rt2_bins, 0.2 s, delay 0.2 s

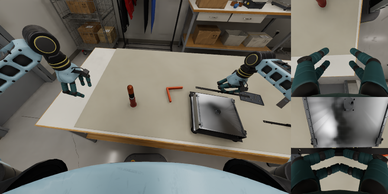R 497 -487 138, 0 1 -100, 21 98 1, 12, tips 19 -15 108, 19 13 107, -19 5 107, -19 -5 107. L 422 302 251, 0 1 -100, -98 18 0, 50, tips 19 33 131, 19 -33 131, -19 -33 131, -19 33 131. Base. Head 0 55. Camera 126 -1 611, 57 0 -82, 0 -100 0

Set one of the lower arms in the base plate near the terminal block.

0 127 128 127 128 128 128 255 128 128 128 128 128 128 128 128 128 128 128 128 128 128 128 128 128 128 140 128 128 128 128 128 128 128 128 128 128 128 128 128 128 128 128 128
